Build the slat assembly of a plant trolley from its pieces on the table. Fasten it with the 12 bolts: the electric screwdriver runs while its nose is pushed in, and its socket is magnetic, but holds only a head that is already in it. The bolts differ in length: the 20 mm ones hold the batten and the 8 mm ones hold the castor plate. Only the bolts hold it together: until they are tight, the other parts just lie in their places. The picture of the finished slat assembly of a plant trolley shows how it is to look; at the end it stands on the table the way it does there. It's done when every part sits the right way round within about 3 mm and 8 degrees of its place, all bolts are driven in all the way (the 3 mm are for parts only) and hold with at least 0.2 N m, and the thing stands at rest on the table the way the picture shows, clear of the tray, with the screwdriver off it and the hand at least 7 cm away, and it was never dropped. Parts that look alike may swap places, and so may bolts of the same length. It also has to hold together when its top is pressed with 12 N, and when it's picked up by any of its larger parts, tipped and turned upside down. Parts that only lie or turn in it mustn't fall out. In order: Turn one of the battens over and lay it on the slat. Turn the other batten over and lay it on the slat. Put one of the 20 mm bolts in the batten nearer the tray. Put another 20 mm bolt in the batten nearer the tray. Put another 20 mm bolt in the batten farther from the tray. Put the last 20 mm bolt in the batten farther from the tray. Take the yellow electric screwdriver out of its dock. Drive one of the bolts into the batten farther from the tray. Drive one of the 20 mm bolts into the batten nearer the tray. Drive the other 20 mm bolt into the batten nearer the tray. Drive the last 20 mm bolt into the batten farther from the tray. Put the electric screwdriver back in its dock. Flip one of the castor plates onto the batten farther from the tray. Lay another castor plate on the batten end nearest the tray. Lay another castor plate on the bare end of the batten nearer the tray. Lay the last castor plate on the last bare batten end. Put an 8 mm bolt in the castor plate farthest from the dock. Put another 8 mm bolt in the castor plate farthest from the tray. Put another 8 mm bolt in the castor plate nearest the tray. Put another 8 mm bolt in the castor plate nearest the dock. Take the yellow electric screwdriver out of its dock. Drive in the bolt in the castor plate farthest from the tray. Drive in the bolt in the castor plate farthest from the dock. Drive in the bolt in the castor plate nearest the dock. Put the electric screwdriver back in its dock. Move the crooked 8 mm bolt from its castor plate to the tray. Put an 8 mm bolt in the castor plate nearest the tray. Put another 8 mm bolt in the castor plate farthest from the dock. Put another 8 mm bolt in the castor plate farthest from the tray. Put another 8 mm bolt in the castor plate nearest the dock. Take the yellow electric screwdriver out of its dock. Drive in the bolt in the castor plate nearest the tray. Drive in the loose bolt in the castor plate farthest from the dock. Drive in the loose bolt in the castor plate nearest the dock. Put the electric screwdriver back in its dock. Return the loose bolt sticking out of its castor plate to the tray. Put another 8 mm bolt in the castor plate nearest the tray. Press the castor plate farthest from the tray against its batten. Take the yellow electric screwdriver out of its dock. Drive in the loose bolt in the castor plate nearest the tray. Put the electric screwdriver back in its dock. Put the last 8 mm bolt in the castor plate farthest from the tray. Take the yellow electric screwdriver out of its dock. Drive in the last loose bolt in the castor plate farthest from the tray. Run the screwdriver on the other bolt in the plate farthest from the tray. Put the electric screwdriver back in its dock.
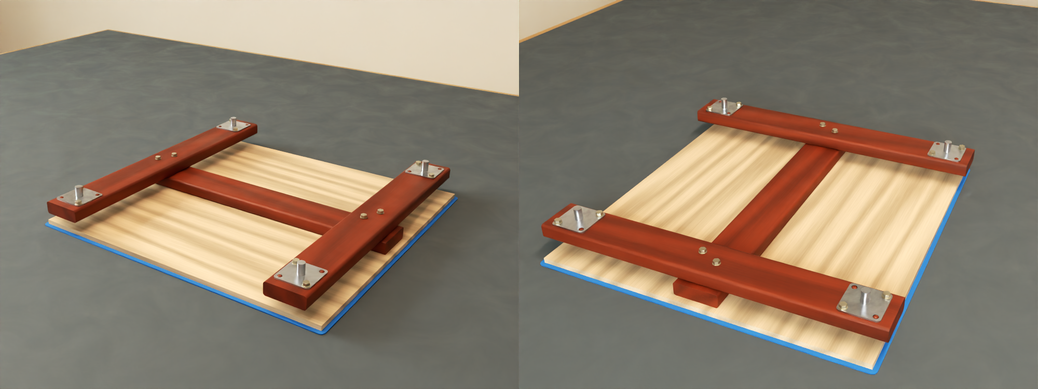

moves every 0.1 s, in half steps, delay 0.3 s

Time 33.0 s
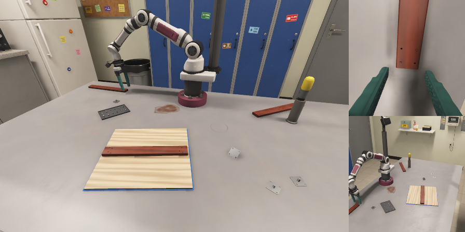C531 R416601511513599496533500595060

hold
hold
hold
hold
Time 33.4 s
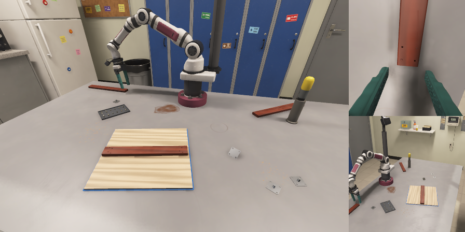C531 R415599511514599496533500595060

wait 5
R500500500500500500504
R492498503500500502500
R480496505500500506500
R465492510503500510500
R449490518505500516500
R431488521507500522500
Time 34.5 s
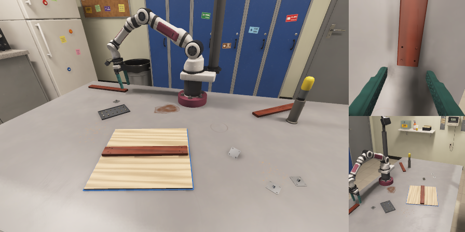C531 R414599511513599496533500595064

R418486526510500525500
R410486528510500527500
R406490533508500528500
R418500532508500526500
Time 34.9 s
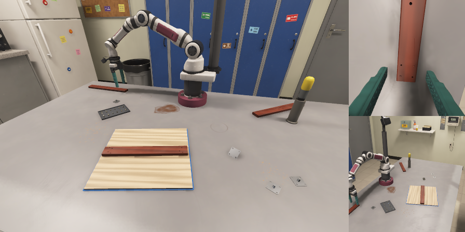C531 R402597515501600500533500595064

R434508527508500524500
R451512519505500518500
R465512512505500512500
R480510505
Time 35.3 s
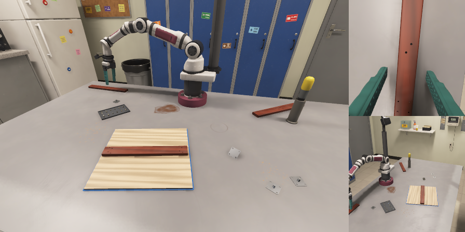C531 R386595521486599505533500594064

R492508503
R498504500
R500502500500500502500
hold
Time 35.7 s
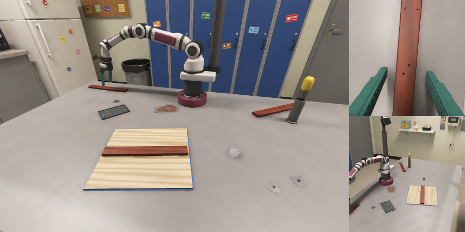C531 R379598523478597508533500594064

hold
hold
hold
hold
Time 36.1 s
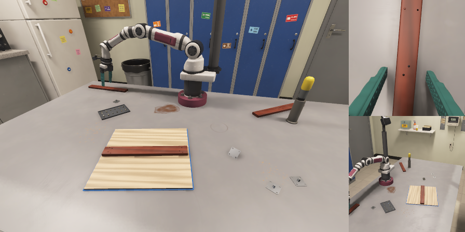C531 R379599523477597508533500594064

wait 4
R500506500
R498512498
R496520498
R498528498
R500530500
R500526500
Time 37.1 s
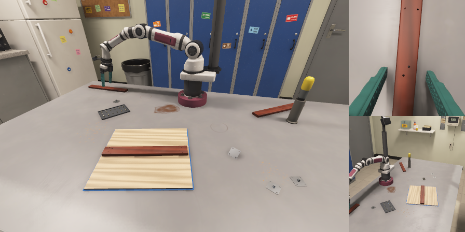C531 R378600523476597508533500594064

R500520500
R500512500
R500506500500498500500
hold
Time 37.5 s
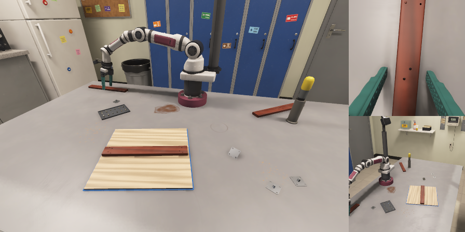C531 R378606523477597508533500594064

hold
R500500500500500500460
R500500500500500500460
R500500500500500500460
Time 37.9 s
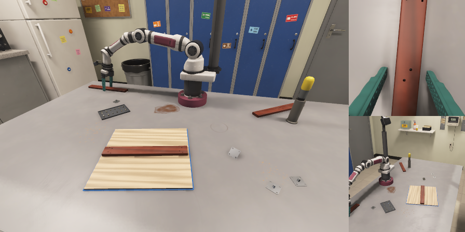C531 R378607523477597508532500595064

R500500500500500500460
R500500500500500500490
R500500500500500500490
R500500500500500500490
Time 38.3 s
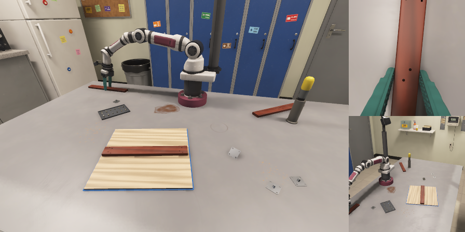C531 R378607523477597508532500595040

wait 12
R500494500
R500488500
R500476498
R502466496
R503460486500494500500
R506460470500488500500
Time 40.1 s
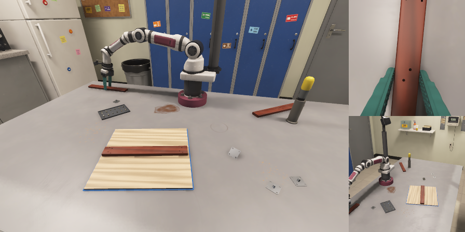C531 R378606523477597508532500595040

R513466449500484500500
R517474431500478500500
R520482414500472498500
R523486404498468498500
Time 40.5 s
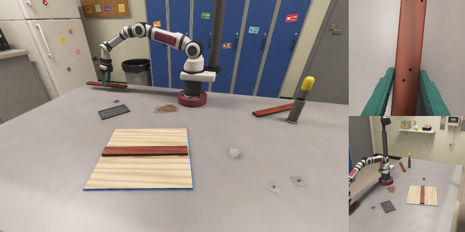C531 R379599520476597507528500596040

R529488396498466498500
R535490391498464498500
R535492389498464498500
R531494390498464498500
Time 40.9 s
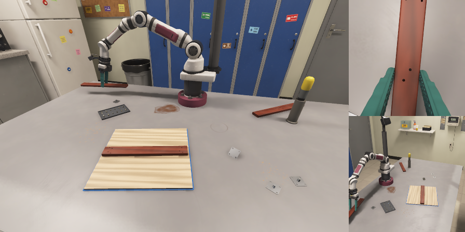C531 R384594500474597502506500600040

R529494390498462498500
R529492392498462498500
R531494392498464498500
R533496390498464500500
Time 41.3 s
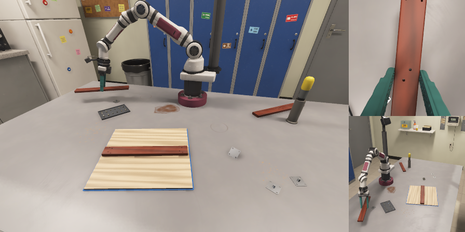C531 R390592476475597495479499598040

R535496389498462500500
R535494391500462498500
R533496392500464498500
R535498391498464498500
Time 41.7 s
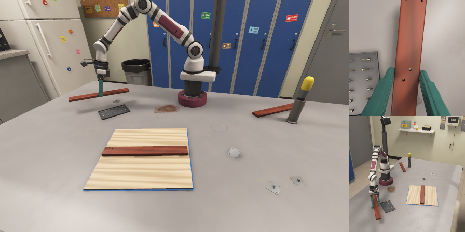C531 R397591453477597489454499589040

R535498389496462500500
R534496385498462500500
R534494385498462498500
R532494388498462498500
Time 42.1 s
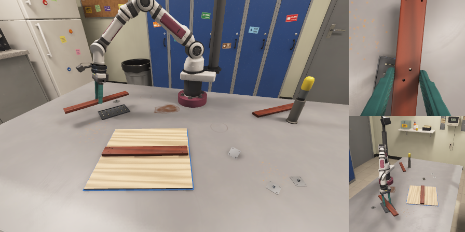C531 R403590433481597485434499575040

R531498390498462500500
R531500392498464500500
R531498390498464500500
R530496388496462500500
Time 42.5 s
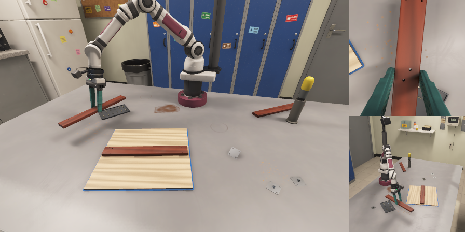C531 R410589409487597480416500554040

R533500392496462500500
R535504395498464500500
R532512408498470500500
R527518424498474500500
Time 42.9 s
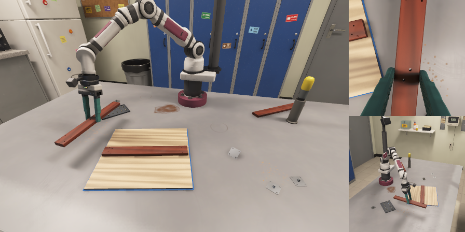C531 R417589384494597477404500526040

R520520442496480500500
R513518459498486500500
R504514476498492500500
R501510488
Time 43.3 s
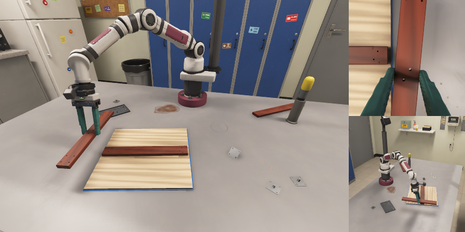C531 R423591367498597476400500507040

R500508496
hold
hold
hold
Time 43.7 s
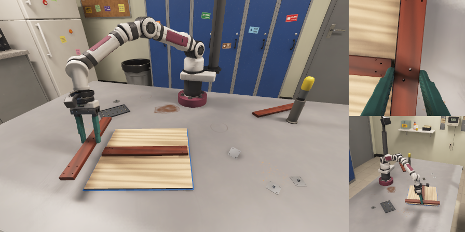C531 R424594361500597475400500500040

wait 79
R500500500
R504502502
R510502501
R520504499
R528508498
R536510500
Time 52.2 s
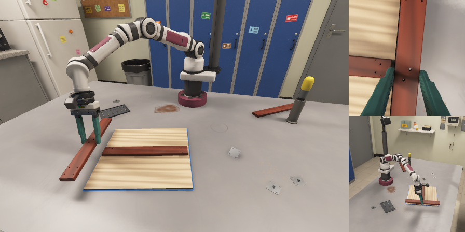C531 R425595361500597475400500500040

R544512501
R542514501
R536516502
R526514500
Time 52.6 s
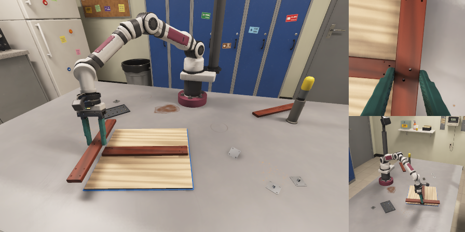C531 R430597361500597475400500500040

R516512501
R508508501
R502508502
R500506500
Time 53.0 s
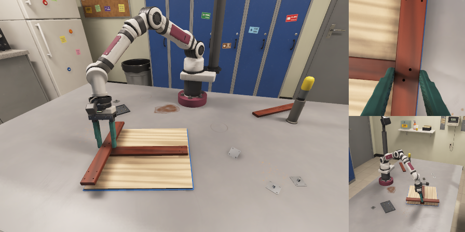C531 R438600361500597475400500500040

R500504500
R500504500
R498504500
R498502500
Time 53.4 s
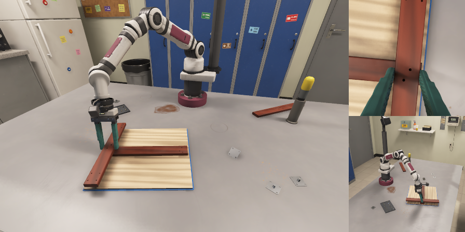C531 R439602361500597475400500500040

R500502500
hold
hold
hold
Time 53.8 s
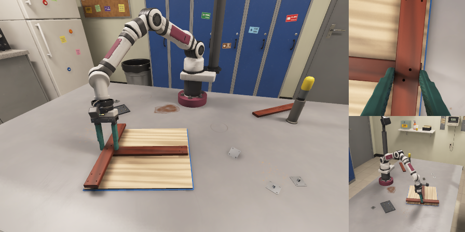C531 R439602361500597475400500500040

hold
hold
hold
hold
R500500500500500500514
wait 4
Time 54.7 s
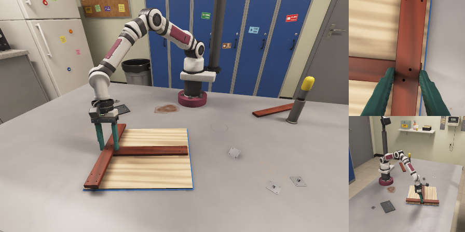C531 R439603361500597475400500500048

R500494500
R500488500
R500478500
R500468500
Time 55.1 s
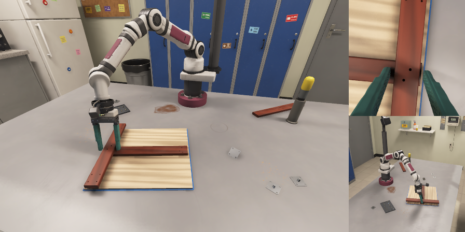C531 R439602361500597475400500500054

R500464500
R500468498
R500476498
R500484500
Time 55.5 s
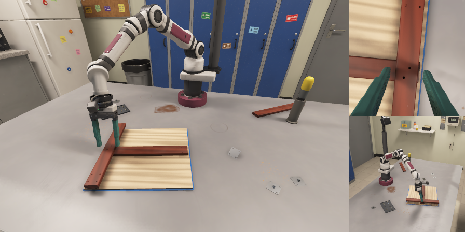C531 R439596361500597475400500500054

R500492502
hold
hold
R500500500
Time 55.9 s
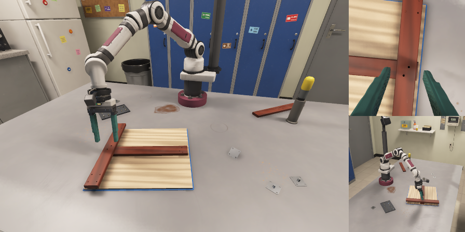C531 R439592361500597475400500500054

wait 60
R500500500500500500503
R508500501500498500500
R520500503500494500506
R538496503500488500500
R555494506500482500503
R575494511500478500500
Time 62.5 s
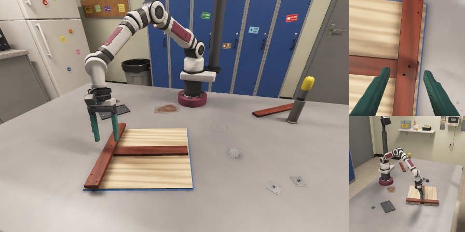C531 R440592362500597475400500499060

R593496514502472500503
R606498519502468498500
R612496524502466498500
R614494526502466500500
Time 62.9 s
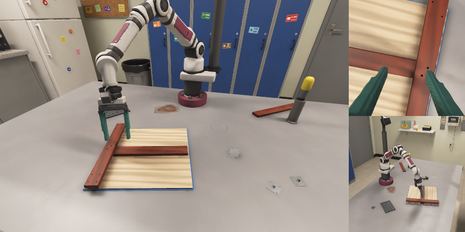C531 R451591363502597475401499488063

R612492526502466500500
R612492528502464498500
R614492530502464498500
R613494534502466498500
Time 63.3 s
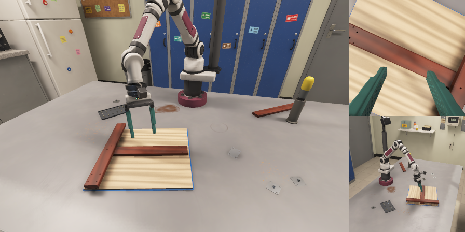C531 R474590367507597477406498465066

R609498537502466498500
R609500539502466498500
R611502540502466498500
R611500542502464498500
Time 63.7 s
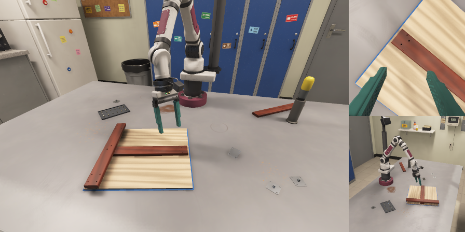C531 R497589374512597480418498442066

R607498543502464498500
R607498545502466498500
R610502549502466498500
R608504549502464498500
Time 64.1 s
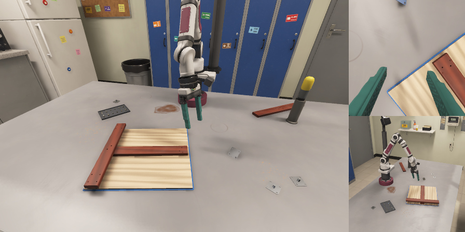C531 R520589382515597484435498424066

R606504549502464498500
R603502547502464498500
R603500547504464498500
R602498549504464498500
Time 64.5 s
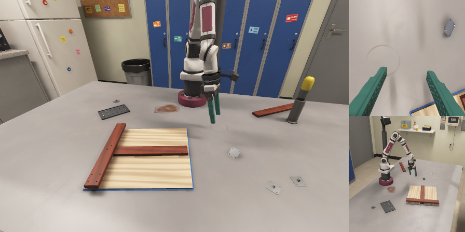C531 R546590393518598489459498409066

R602500553502464496500
R602500555502464496500
R600498555504462498500
R600500557504462498500
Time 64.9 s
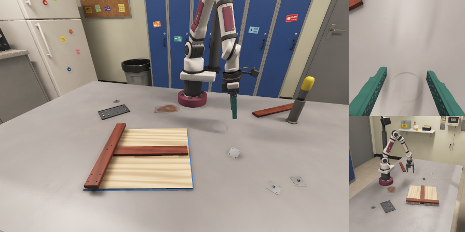C531 R567590403519598495484498401066

R598504559502462498500
R586510554502466498500
R571514547502472498500
R553516536504480496500
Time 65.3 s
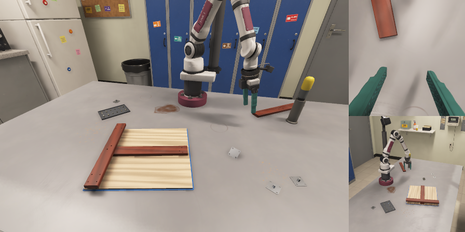C531 R588591415519598502512499401066

R536518528504484496500
R521516517502490498500
R511512507
R502508504
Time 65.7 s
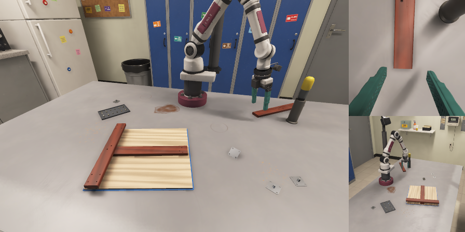C531 R601593423518598505529500404066

hold
hold
hold
hold
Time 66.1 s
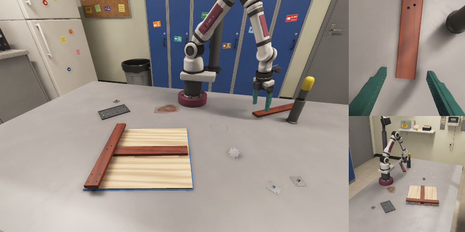C531 R603596425518598507533500406066

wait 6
R500504500
R498510498
R496518498
R494524498
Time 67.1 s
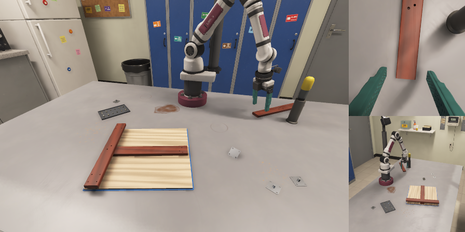C531 R603596425519598507533500406066

R494528500
R496530500
R498526500
R498520498
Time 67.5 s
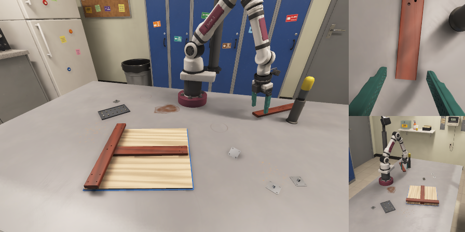C531 R602600425519598507533500406066

R498516498
R500510500
R500506500
hold
